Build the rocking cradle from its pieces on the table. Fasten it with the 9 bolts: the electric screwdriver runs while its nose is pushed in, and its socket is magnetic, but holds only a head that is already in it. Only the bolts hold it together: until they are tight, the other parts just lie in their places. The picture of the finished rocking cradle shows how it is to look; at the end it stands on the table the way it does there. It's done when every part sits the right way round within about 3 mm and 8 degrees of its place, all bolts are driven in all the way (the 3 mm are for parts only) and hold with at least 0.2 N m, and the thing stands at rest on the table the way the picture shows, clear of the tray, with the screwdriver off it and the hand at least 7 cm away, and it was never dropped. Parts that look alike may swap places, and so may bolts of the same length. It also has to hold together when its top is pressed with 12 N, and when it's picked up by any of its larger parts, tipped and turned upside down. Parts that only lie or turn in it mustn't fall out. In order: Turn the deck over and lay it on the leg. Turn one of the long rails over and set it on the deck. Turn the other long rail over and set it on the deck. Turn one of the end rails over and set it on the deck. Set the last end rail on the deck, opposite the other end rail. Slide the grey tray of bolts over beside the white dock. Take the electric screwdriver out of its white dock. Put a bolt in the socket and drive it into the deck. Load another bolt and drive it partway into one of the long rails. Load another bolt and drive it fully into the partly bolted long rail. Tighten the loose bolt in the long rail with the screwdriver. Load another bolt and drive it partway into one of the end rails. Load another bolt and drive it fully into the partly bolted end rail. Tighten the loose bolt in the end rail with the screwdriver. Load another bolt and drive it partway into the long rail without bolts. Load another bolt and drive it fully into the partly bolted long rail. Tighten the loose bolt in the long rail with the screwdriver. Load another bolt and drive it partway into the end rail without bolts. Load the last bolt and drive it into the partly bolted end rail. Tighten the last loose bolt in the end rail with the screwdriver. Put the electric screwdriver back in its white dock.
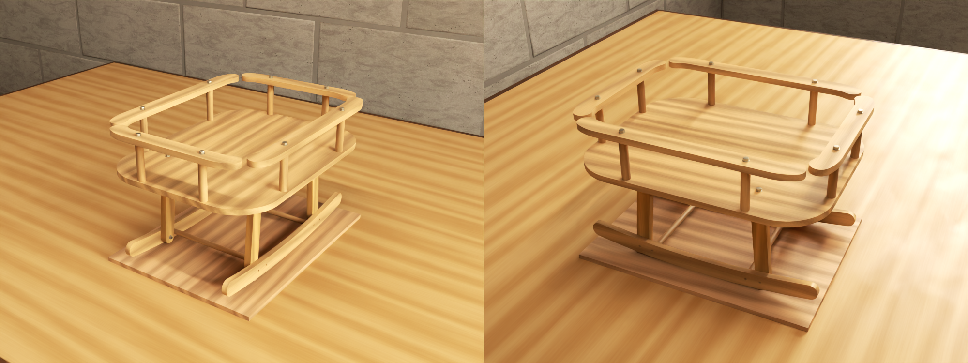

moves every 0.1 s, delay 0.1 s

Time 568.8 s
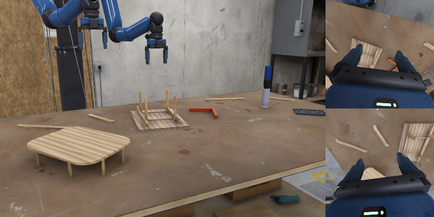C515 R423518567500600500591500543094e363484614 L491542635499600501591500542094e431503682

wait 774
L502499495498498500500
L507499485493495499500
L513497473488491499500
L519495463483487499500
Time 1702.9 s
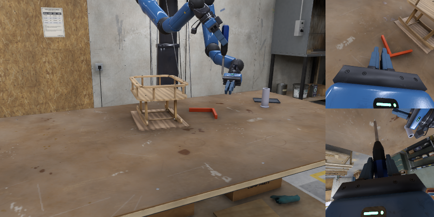C515 R570511581558579481531499595036e503489661 L585576607463551422410500543010e583530728

R459489465500517500500
R459490464500517500500
R458492465500517501500
R457494468500517501500
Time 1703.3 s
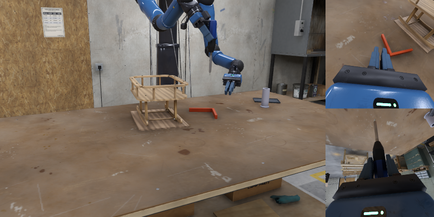C515 R554508566552579469552499585036e498487657 L585576607463551422410500543010e583530728

R455494469500517500500
R454494470500516500500
R453494472499516500500
R453496475499516500500
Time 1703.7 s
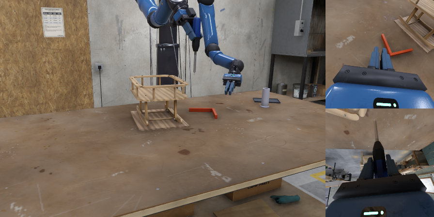C515 R532506550541580455574499567036e489482651 L585576607463551422410500543010e583530728

R451497478499516500500
R449497479499516500500
R449498481499516500500
R448498482498516500500
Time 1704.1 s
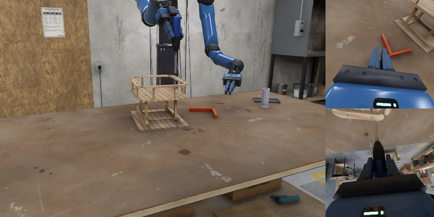C515 R512506541530579447587500549036e483480649 L585576607463551422410500543010e583530728

R453502484498514500500
R459508487499512500500
R474512493499508500500
R490514498
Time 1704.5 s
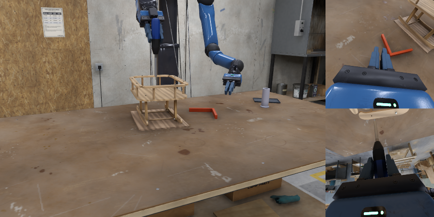C515 R492509534519578440595500530036e475479648 L585576607463551422410500543010e583530728

R499510500
hold
R501499501
hold
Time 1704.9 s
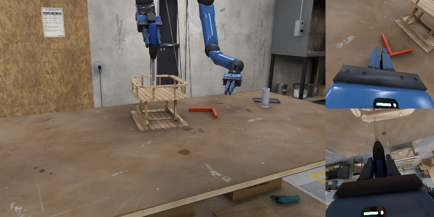C515 R491513534518578440595501530036e475479648 L585576607463551422410500543010e583530728

hold
hold
R500499501
hold
R500498501
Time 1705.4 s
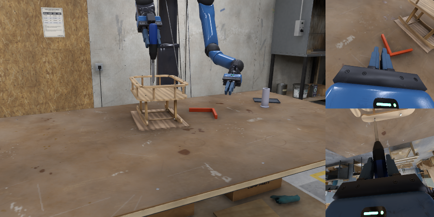C515 R491513534518578440595501530036e475479648 L585576607463551422410500543010e583530728

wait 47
R501499501
hold
R501499501
R500499501
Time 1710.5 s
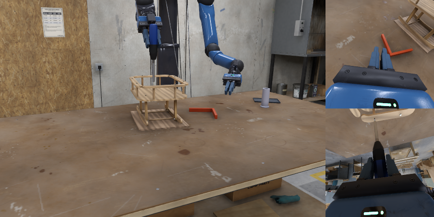C515 R492513534518578440595501530036e475479648 L585576607463551422410500543010e583530728

R500500501
R500500501
hold
R500499501
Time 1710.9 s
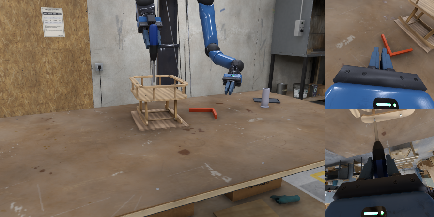C515 R492514534518578440595501530036e475479648 L585576607463551422410500543010e583530728

R500500501
R500500501
R500500501
R500500501
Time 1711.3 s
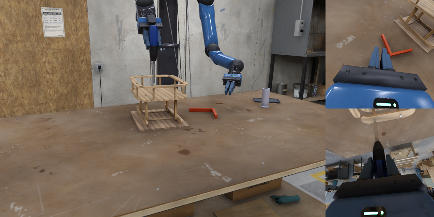C515 R492514533518578440595501530036e475479648 L585576607463551422410500543010e583530728

hold
hold
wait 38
R500499501
R501500500
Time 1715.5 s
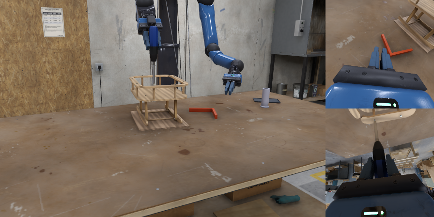C515 R492515533518578440595501530036e475479648 L585576607463551422410500543010e583530728

hold
hold
R500499501
hold
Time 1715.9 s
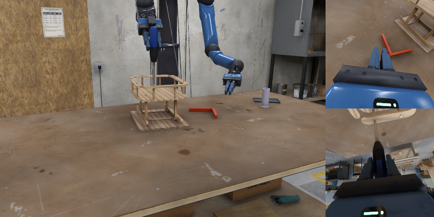C515 R492516533518578440595501530036e475479648 L585576607463551422410500543010e583530728

R500499502
hold
R500499501
R500499501
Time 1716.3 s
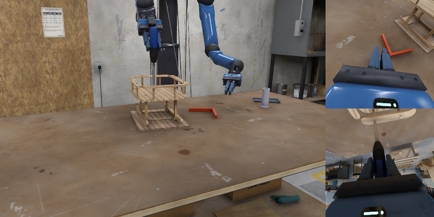C515 R492516533518578440595501530036e475480648 L585576607463551422410500543010e583530728

hold
R500499501
hold
hold
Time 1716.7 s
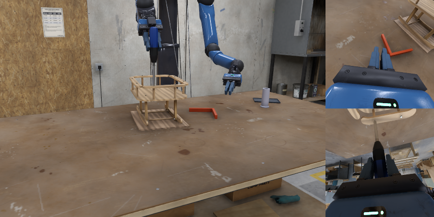C515 R492516534518578440595501530036e475480648 L585576607463551422410500543010e583530728

hold
hold
hold
hold
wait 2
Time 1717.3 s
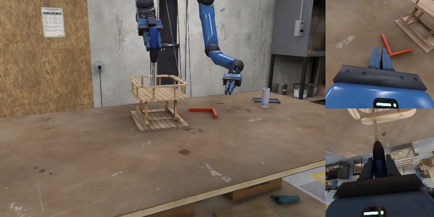C515 R492516534518578440595501530036e475480648 L585576607463551422410500543010e583530728

hold
hold
hold
hold
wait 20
